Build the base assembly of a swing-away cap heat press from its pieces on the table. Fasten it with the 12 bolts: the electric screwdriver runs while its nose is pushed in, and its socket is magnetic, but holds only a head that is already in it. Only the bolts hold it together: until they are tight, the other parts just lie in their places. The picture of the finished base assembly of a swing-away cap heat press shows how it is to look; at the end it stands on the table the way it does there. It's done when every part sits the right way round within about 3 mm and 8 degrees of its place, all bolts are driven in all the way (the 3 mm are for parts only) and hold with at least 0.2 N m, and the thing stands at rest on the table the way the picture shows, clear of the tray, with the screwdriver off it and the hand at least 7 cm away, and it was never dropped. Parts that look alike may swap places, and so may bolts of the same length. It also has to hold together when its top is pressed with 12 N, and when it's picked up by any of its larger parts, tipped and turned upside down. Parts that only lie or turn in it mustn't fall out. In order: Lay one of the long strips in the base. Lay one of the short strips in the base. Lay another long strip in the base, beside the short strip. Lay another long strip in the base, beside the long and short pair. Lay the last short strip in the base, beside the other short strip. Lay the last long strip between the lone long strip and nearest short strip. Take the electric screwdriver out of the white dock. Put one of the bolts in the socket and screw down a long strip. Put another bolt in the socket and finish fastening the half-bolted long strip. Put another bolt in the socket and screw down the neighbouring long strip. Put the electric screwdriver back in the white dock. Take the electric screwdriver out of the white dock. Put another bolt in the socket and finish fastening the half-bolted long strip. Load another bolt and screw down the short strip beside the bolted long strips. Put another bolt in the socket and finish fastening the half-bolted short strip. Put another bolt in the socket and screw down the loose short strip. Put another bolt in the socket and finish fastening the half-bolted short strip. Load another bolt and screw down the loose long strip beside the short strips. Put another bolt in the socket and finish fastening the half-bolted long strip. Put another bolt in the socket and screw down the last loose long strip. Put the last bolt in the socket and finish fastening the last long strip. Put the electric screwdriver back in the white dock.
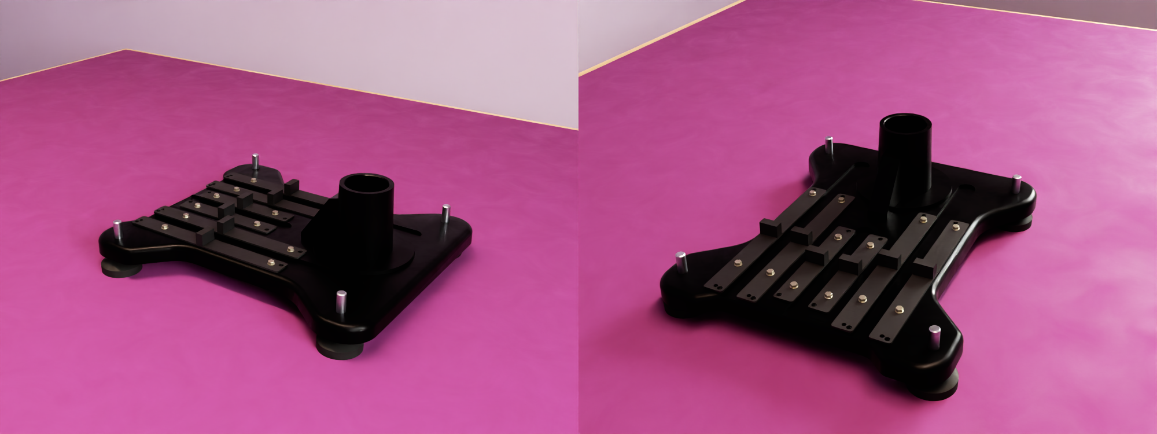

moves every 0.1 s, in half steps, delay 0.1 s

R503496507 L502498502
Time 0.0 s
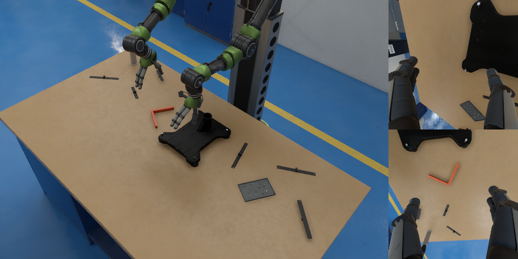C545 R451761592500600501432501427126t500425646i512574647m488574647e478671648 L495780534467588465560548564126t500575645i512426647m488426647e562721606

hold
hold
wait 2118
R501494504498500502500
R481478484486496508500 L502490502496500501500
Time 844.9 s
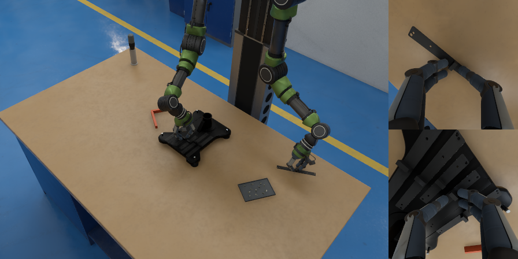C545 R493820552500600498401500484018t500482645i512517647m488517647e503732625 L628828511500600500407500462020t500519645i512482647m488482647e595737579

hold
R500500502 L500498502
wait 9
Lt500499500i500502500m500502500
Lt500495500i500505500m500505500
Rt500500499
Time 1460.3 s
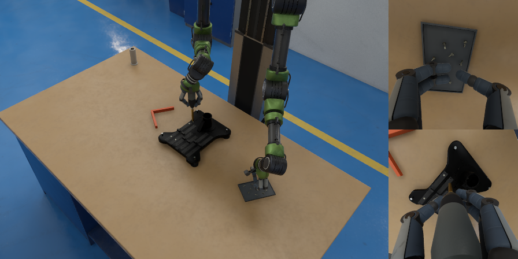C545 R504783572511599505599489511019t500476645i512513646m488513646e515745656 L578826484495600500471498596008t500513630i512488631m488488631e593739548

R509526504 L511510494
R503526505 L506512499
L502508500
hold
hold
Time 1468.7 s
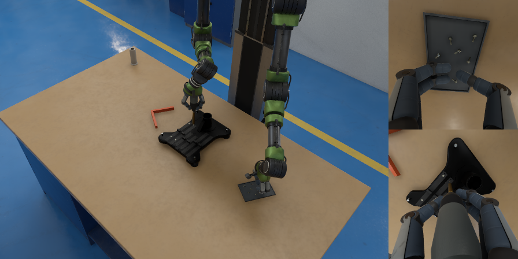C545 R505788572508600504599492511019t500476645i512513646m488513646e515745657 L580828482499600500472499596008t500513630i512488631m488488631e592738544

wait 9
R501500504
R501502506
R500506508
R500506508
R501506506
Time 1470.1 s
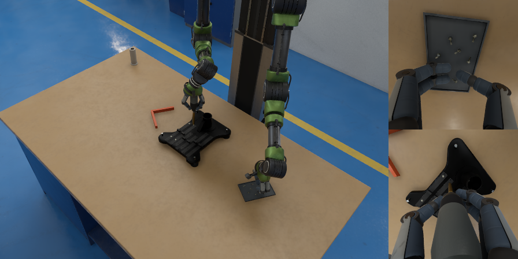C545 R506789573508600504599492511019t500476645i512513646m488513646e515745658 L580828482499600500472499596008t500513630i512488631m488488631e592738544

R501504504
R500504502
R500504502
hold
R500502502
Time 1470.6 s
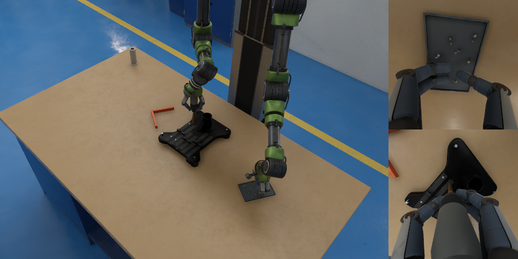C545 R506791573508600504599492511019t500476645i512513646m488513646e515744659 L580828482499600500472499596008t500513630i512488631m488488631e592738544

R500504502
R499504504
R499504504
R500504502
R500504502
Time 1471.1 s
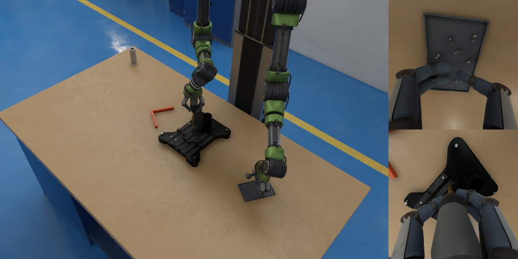C545 R506792573508600504599492511019t500476645i512513646m488513646e515744659 L580828482499600500472499596008t500513630i512488631m488488631e592738544

R500504502
hold
R500496502i500484493
hold
hold
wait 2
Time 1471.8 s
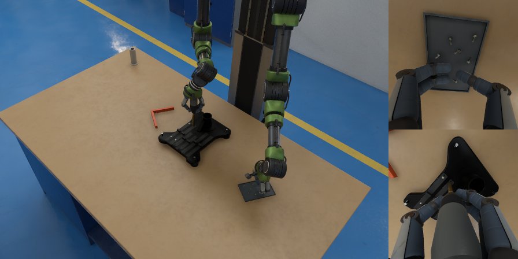C545 R505793573508600504599492511019t500476645i512513646m488513646e515745659 L580828482499600500472499596008t500513630i512488631m488488631e592738544

R501498504
hold
hold
hold
hold
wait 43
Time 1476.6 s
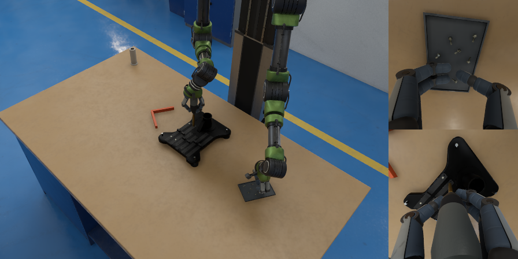C545 R506793573508600504599492511019t500476645i512513646m488513646e515744659 L580828482499600500472499596008t500513630i512488631m488488631e592738544

hold
hold
hold
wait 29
R500502502
R500506502
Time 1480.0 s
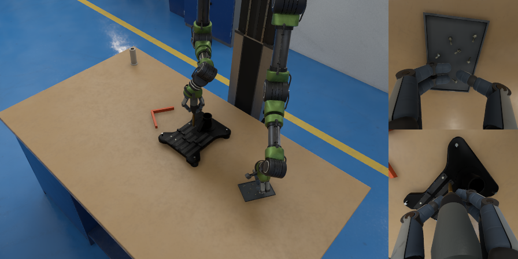C545 R506793573508600504599492511019t500476645i512513646m488513646e515744659 L580828482499600500472499596008t500513630i512488631m488488631e592738544

R500510502
R500512502
R499510504
R499510504
R501510504
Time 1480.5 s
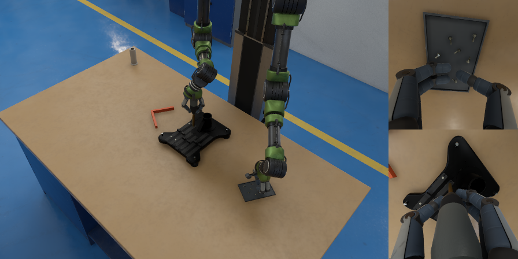C545 R505794573508600504599492511019t500477645i512513646m488513646e515744659 L580828482499600500472499596008t500513630i512488631m488488631e592738544

R501512504
hold
R499512504
hold
R499514504
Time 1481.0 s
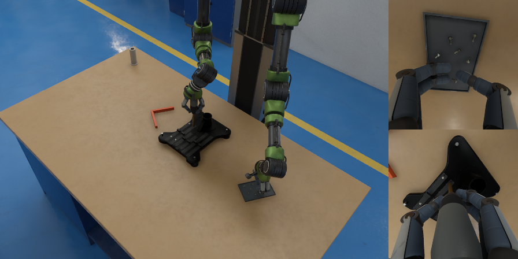C545 R505794573508600504599492511019t500477644i512513646m488513646e515744659 L580828482499600500472499596008t500513630i512488631m488488631e592738544

hold
hold
Rt500524490i500483492m500481491
hold
hold
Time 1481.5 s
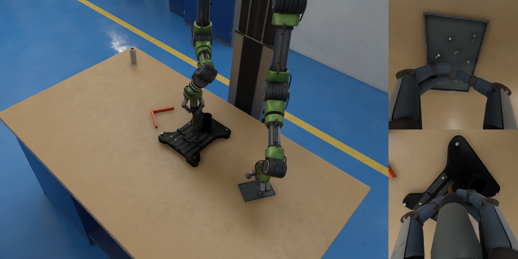C545 R505795573508600504599492511019t500477644i512513646m488513646e515744659 L580828482499600500472499596008t500513630i512488631m488488631e592738544

hold
R501514504
hold
hold
hold
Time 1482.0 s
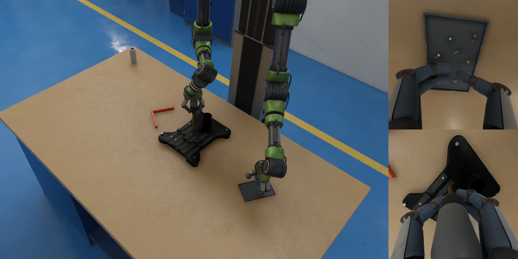C545 R506795573508600504599492511019t500477644i512513646m488513646e515744659 L580828482499600500472499596008t500513630i512488631m488488631e592738544

hold
hold
hold
R501514504
hold
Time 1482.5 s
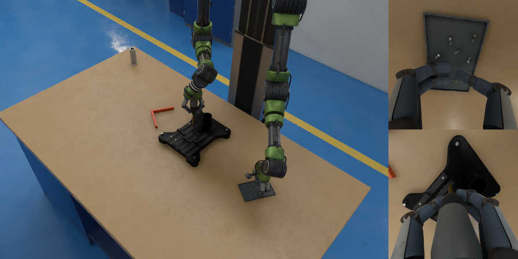C545 R506795573508600504599492511019t500477644i512513646m488513646e515744659 L580828482499600500472499596008t500513630i512488631m488488631e592738544

hold
hold
R499514504
hold
hold
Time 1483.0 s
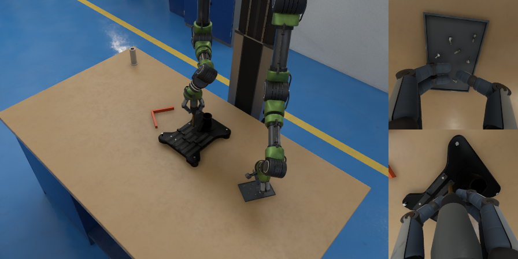C545 R505795573507600504599492511019t500477644i512513646m488513646e515744659 L580828482499600500472499596008t500513630i512488631m488488631e592738544

hold
hold
R501514504
hold
hold
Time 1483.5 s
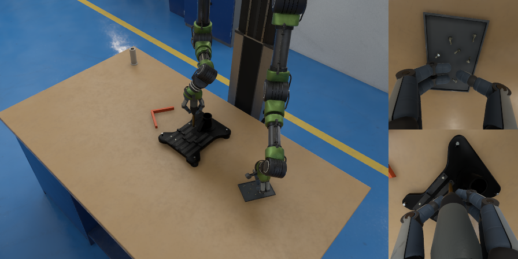C545 R505795573507600504599492511019t500477644i512513646m488513646e515744659 L580828482499600500472499596008t500513630i512488631m488488631e592738544

hold
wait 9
R501510504
R501504506
R499498504
R499492504
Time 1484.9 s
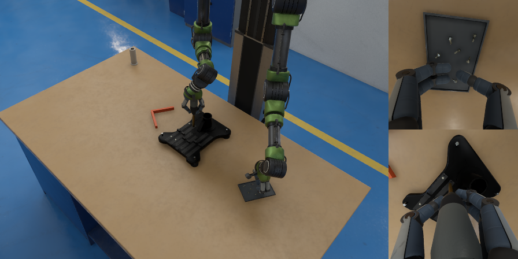C545 R506795573507600504599492511019t500477644i512513646m488513646e515745659 L580828482499600500472499596008t500513630i512488631m488488631e592738544

R501484504
R502476502
R501466496
R500460492
R500466490
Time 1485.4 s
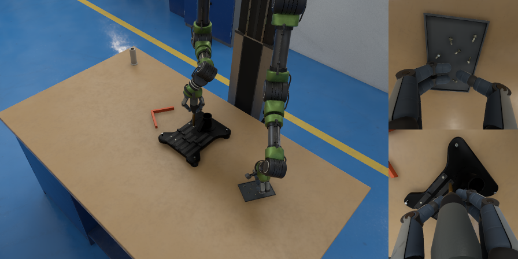C545 R506791573508600504599492511019t500477644i512513646m488513646e515745658 L580828482499600500472499596008t500513630i512488631m488488631e592738544

R501474492
R501484496
hold
hold
hold
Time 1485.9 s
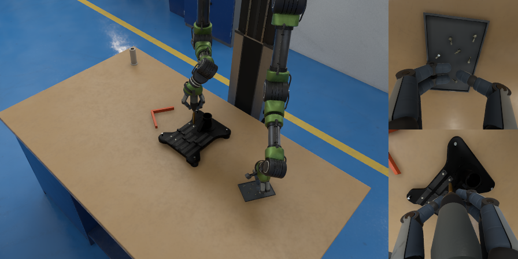C545 R506787571508600504599492511019t500477644i512513646m488513646e515745656 L580828482499600501472499596008t500513630i512488631m488488631e592738544

hold
hold
hold
hold
hold
hold
hold
hold
hold
hold
hold
hold
hold
hold
hold
hold
hold
hold
hold
hold
hold
hold
hold
hold
hold
hold
hold
hold
hold
hold
hold
hold
hold
hold
hold
hold
hold
hold
hold
hold
hold
hold
hold
hold
hold
hold
hold
hold
hold
hold
Rm500480491
hold
hold
hold
hold
hold
hold
hold
hold
hold
hold
hold
hold
hold
hold
hold
hold
hold
hold
hold
hold
hold
hold
hold
hold
hold
hold
hold
hold
hold
hold
hold
hold
hold
hold
hold
hold
hold
hold
hold
hold
hold
hold
hold
hold
hold
hold
hold
hold
hold
hold
hold
hold
hold
hold
hold
hold
hold
hold
hold
hold
hold
hold
hold
hold
hold
hold
hold
hold
hold
hold
hold
hold
hold
hold
hold
hold
hold
hold
hold
hold
hold
hold
hold
hold
hold
hold
hold
hold
Rm500479490
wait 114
Rt500523490
hold
hold
hold
hold
hold
hold
hold
hold
hold
hold
hold
hold
hold
hold
hold
hold
hold
hold
hold
hold
hold
Rm500479489
hold
hold
hold
hold
hold
hold
hold
hold
hold
hold
hold
hold
hold
hold
hold
L498498502
L494498501
L490500500500498500500
L488500500
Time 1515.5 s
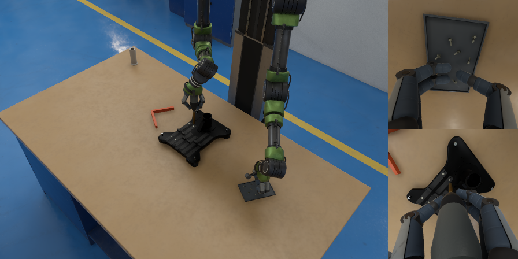C545 R506787571508600504599492511019t500477644i512513646m488513646e515745656 L580828482499600501472499596008t500513630i512488631m488488631e592738544

L486500499500496500500
L488500500
L487500502
L487502502498498500500
L486502499498496500500
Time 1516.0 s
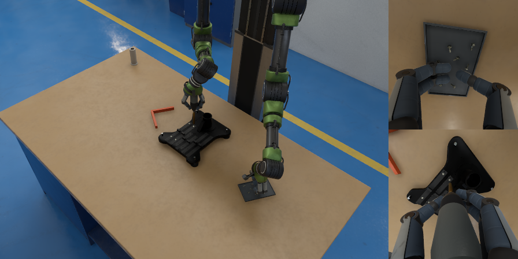C545 R506787571508600504599492511019t500477644i512513646m488513646e515745656 L577829482499600501470499595008t500513630i512488631m488488631e591737543

L488504500
L488504498500496500500
L492506500
L496506501
L500506502
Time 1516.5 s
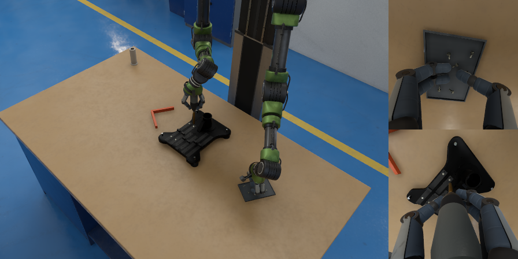C545 R506787571508600504599492511019t500477644i512513646m488513646e515745656 L574830481500600500467499594008t500513630i512488631m488488631e590737541

L500506502
L500504502
L500502502
L500502502
L500502502
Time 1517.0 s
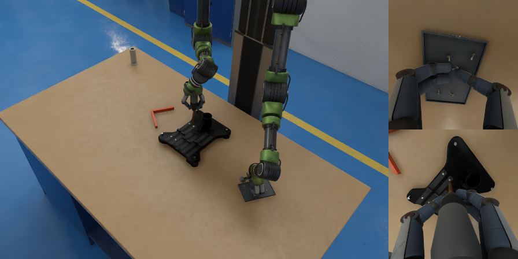C545 R506787571508600504599492511019t500477644i512513646m488513646e515745656 L574832481500600500467499594008t500513630i512488631m488488631e590736540

L500498502
Lt500501500
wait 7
Rt500523491
hold
hold
L499502504
L499502504498500500500
hold
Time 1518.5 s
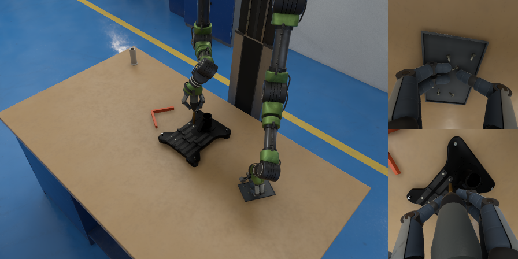C545 R506787571508600504599492511019t500477645i512513646m488513646e515745656 L574832481500600500467499594009t500513629i512488631m488488631e590736540

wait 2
Lt500497501i500504500m500504500
Lt500496501i500505500m500505500
Li500505500m500505500
Lt500496501i500505500m500505500
Lt500496501i500504500m500504500
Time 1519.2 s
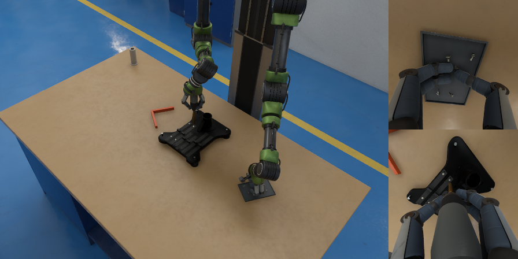C545 R506787571508600504599492511019t500477645i512513646m488513646e515745656 L574832481500600500467500594001t500510629i512492631m488492631e590736540

Lt500497499i500502499m500503499
Lt500493495i500506496m500506496
Lt500489492i500510494m500510494
L502498502t500489492m500510494
Lt500492495m500508496
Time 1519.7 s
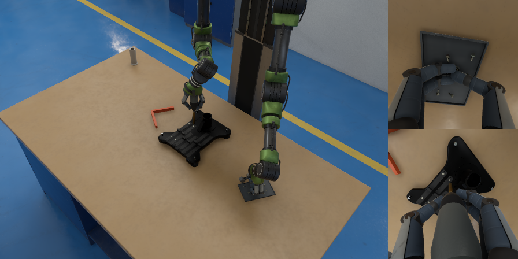C545 R506787571508600504599492511019t500477645i512513646m488513646e515745656 L574832481500600500467500594000t500504627i512497629m488497629e590736540

L501494504t500491494
hold
L500494502t500492495i500507496
L500492502m500506497
L500488502t500493496
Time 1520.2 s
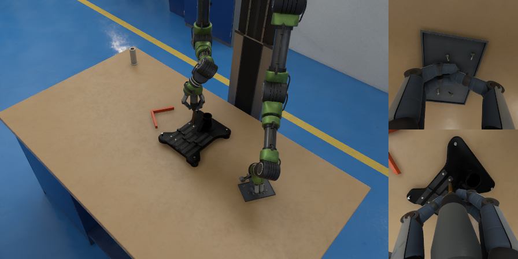C545 R506787571508600504599492511019t500477645i512513646m488513646e515745656 L574832481500600500467500594000t500503627i512497629m488498629e590736541

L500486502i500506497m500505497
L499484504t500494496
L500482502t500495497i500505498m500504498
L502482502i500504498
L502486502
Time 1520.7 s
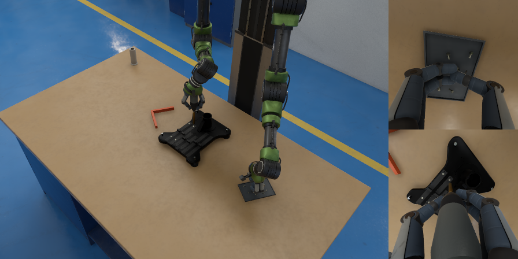C545 R506787571508600504599492511019t500477645i512513646m488513646e515745656 L574829481500600500467500594000t500503627i512498630m488498629e590737543

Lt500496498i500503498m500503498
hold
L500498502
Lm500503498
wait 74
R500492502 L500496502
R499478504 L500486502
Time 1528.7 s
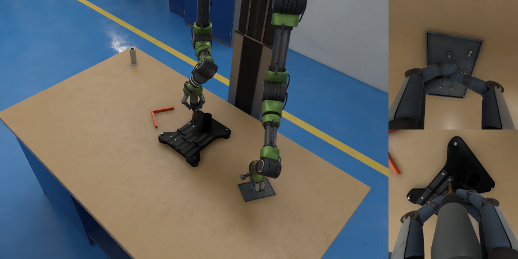C545 R506787571508600504599492511019t500477645i512513646m488513646e515745656 L574828481500600500467500594000t500503628i512498630m488497630e591737543

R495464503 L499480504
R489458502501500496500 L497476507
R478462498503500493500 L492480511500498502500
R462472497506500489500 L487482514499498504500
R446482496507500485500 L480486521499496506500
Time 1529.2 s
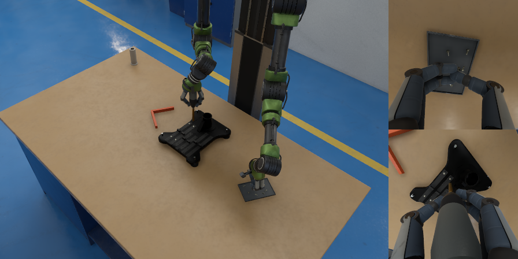C545 R504780571510599505599490511019t500477645i512513646m488513646e515745654 L574824482499600500467500594000t500503628i512498630m488497630e591738546

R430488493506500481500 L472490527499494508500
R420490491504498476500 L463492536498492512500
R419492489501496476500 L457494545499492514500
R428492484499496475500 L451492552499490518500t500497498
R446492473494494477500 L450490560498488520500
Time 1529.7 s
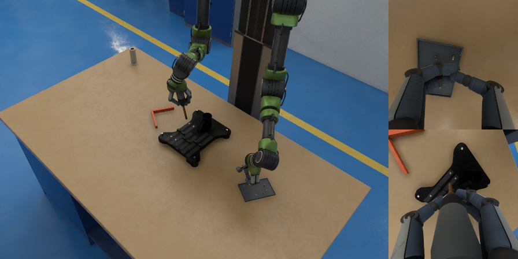C545 R490778569526596509596473511019t500477645i512513646m488513646e513744646 L567822488493600499463499593000t500503628i512498630m488497630e591741554

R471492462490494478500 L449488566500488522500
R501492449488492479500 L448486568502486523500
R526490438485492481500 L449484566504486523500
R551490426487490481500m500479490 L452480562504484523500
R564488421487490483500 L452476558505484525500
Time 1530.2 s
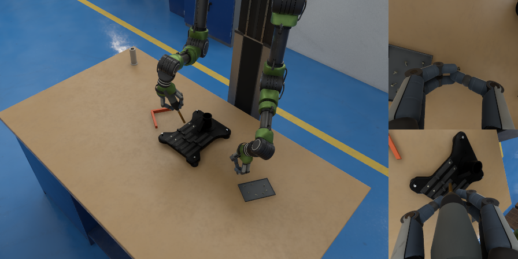C545 R485777559542591505589458519019t500477645i512513646m488513646e508743637 L555820501478597497454492589000t500503628i512498630m488497630e593744568

R569486415487492485500 L457474555505484525500
R572484412486494487500 L460474551507484526500
R570482410486494489500 L463474546507484526500
R566478409485494491500 L466474538509484528500
R564480408487496491500 L470476531511484529500
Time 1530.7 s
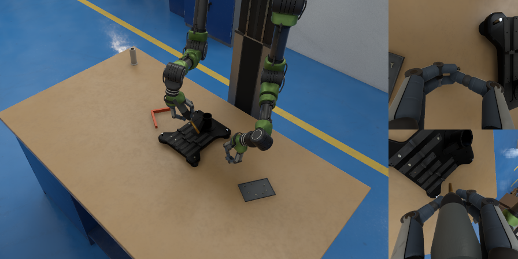C545 R500774540552586500582450528019t500477645i512513646m488513646e507740626 L545814513460592498446479582000t500503628i512498630m488497630e596745581

R561482414487496493500 L471478525513484529500
R554490429489498494500 L474484519515484529500
R547498446491498496500 L477488514515484529500
R537510464 L480490508517484530500
R530518479 L485492503517486530500
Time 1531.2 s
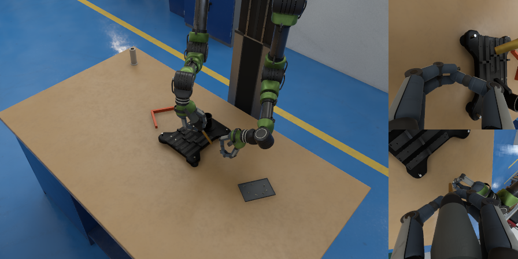C545 R512772522556583495578449535019t500477645i512513646m488513646e508735615 L538810518442581501444459572000t500503628i512498630m488497630e597744585

R522522490 L489494496516486532500
R515518495498500500500 L491496492515486529500
R508510500 L495498495508490520500
R504502503
L500498502500498502500
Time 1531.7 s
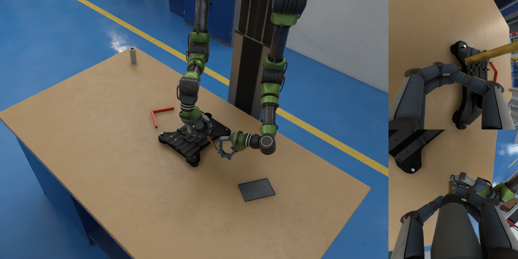C545 R517777518557582494578449536019t500477645i512513646m488513646e510735613 L535809517426567503448439560000t500503628i512498630m488497630e596745582

hold
hold
hold
L500498502
hold
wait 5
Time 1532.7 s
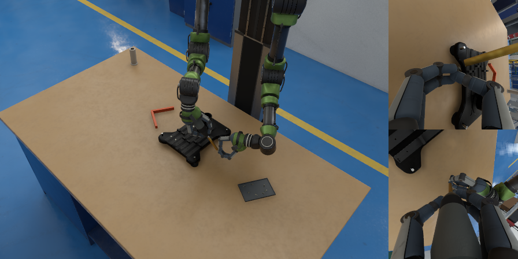C545 R518777518557582494578449536019t500477644i512513646m488513646e510735613 L535809517425566502448439559000t500503628i512498630m488497630e596745582

hold
hold
hold
hold
hold
hold
hold
hold
hold
hold
hold
hold
hold
hold
hold
hold
hold
hold
hold
hold
hold
hold
hold
hold
hold
hold
hold
hold
hold
hold
Ri500484493
hold
hold
hold
hold
hold
hold
hold
hold
hold
hold
hold
hold
hold
hold
hold
hold
hold
hold
hold
hold
hold
hold
hold
hold
hold
hold
hold
hold
hold
hold
hold
hold
hold
hold
hold
hold
hold
hold
hold
hold
hold
hold
hold
hold
hold
hold
hold
hold
hold
Rt500524490
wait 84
R499498504
R499502506
R500504508
R500506510
R502504511
R502504513
R500502510498498502500
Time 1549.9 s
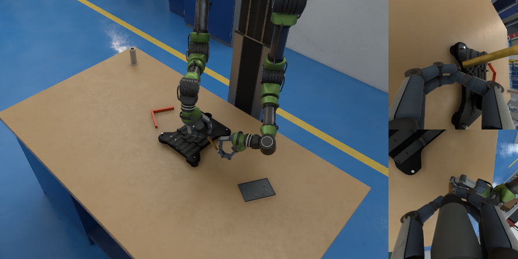C545 R518778519557582494578449536019t500477644i512513646m488513646e510736614 L535809517425566502448439559000t500503628i512498630m488497630e596745582

R500502508
R501500504
R502500502500500500500
R500498502
hold
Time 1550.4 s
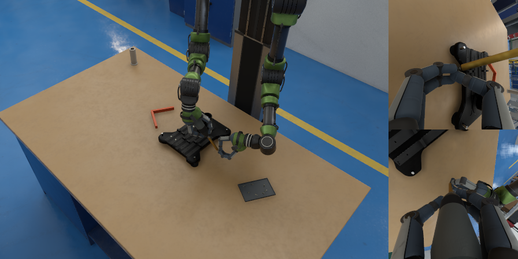C545 R518779520556582494578449537019t500477644i512513646m488513646e510736616 L535809517425566502448439559000t500503628i512498630m488497630e596745582

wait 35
R502498502
hold
R504500503
hold
R502500502
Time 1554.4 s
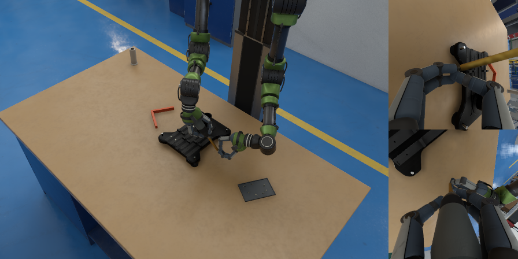C545 R518780520557582494578449537019t500477644i512513646m488513646e510736616 L535809517425566502448439559000t500503628i512498630m488497630e596745582

R502498502498496502500
R502498500494490501500
R502498502491488502500
R501498504491488502500
R501498506496494501500 L499496504
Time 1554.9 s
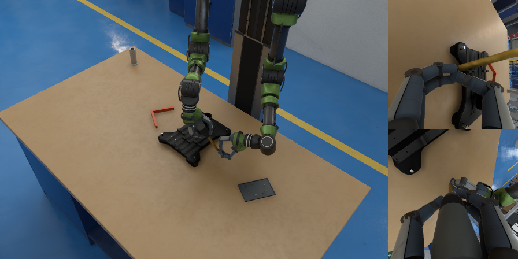C545 R519780520556582494576451542019t500477644i512513646m488513646e510736616 L535809517425566502448439559000t500503628i512498630m488497630e596745582

R499500506502504498500
R499500504507512497500
R498500500509514498500 Lt500496498
R500498500509516498500
R502498500511516498500i500483493
